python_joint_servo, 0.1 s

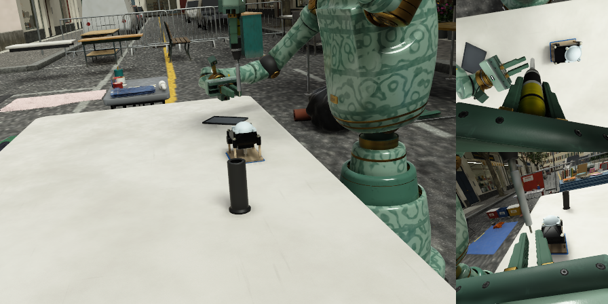R joints 46 30 -44 85 151 -83 120, 468 -36 155, -23 97 -10, 97 23 0, 13. L joints 130 11 -102 91 149 -100 85, 459 -5 323, 3 -2 -100, 37 93 0, 31. Torso joints 275. Base. Camera 720 1387 428, -14 -94 -31, -98 17 -8
right.servo_j([0.799, 0.526, -0.773, 1.481, 2.629, -1.445, 2.099])
right.gripper.move(0.013)
left.servo_j([2.268, 0.186, -1.772, 1.587, 2.593, -1.753, 1.487])
left.gripper.move(0.031)
torso.move(0.275)
base.move(0.000, 0.000, 0.000)

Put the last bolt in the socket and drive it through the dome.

right.servo_j([0.825, 0.565, -0.774, 1.487, 2.629, -1.478, 2.105])
left.servo_j([2.268, 0.242, -1.767, 1.632, 2.589, -1.763, 1.459])
left.gripper.move(0.021)
